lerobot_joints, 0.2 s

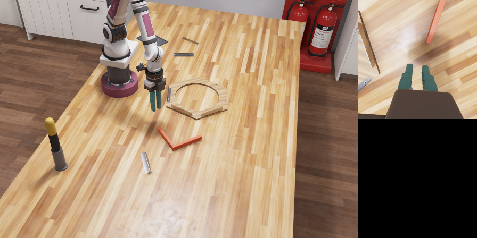R joints 39 20 132 -9 28 -10, 234 -193 86, 4 -5 -100, -56 -83 2, 16. Camera 603 -1361 1107, -17 73 -66, 97 25 2
{"j1.pos": 39.0, "j2.pos": 20.1, "j3.pos": 132.0, "j4.pos": -9.1, "j5.pos": 28.2, "j6.pos": -9.8, "grip.pos": 20}

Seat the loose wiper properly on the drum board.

{"j1.pos": 29.8, "j2.pos": 24.1, "j3.pos": 128.4, "j4.pos": -7.1, "j5.pos": 29.8, "j6.pos": -11.9, "grip.pos": 20}
